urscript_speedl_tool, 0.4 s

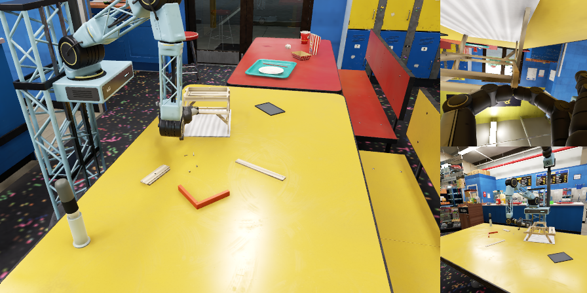R -173 607 1422, 5 17 98, -100 6 4, 0, tips 0 -13 158, 30 110 168, 0 9 160, -30 114 166. Base. Camera 729, 0 49 87, 100 1 0

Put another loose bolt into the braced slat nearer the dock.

speedl(in_tool([0.004, 0.002, 0.003, 0.00, 0.00, 0.00]), a=5)
rq_move(255)
set_thumb([0.000, 0.000, 0.000])
set_index([0.000, 0.000, 0.000])
set_middle([0.000, 0.000, 0.000])
set_ring([0.000, 0.000, 0.000])
set_base([0.000, 0.000, 0.000])
